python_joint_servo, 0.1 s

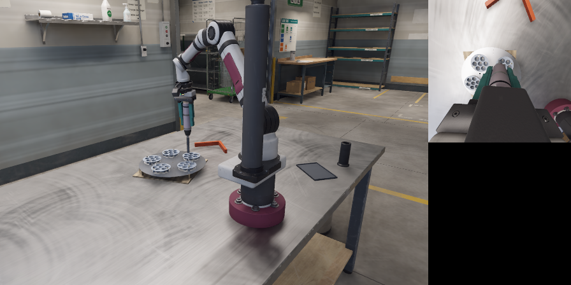R joints 16 34 84 -25 69 41, 443 -155 176, 3 -11 -99, -96 -29 0, 32. Camera -425 704 510, 61 -72 -33, -77 -64 -1
arm.servo_j([0.286, 0.590, 1.469, -0.440, 1.198, 0.718])
arm.gripper.move(0.032)

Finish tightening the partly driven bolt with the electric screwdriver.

arm.servo_j([0.286, 0.594, 1.478, -0.436, 1.180, 0.727])
arm.gripper.move(0.000)
